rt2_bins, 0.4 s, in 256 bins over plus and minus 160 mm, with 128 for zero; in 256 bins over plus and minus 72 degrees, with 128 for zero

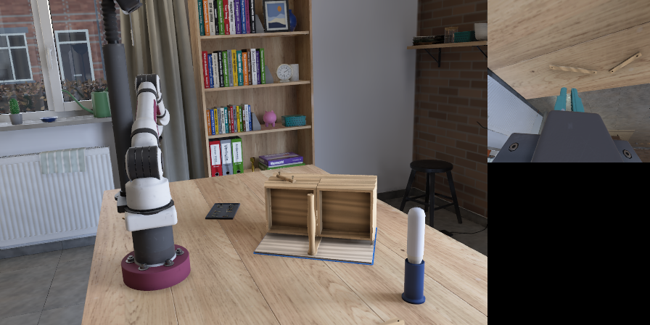R -16 554 123, -39 22 -89, -40 -91 -5, 8. Camera -18 -1036 523, 24 94 -23, 96 -26 -6

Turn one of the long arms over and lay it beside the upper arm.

0 99 137 83 125 134 128 226
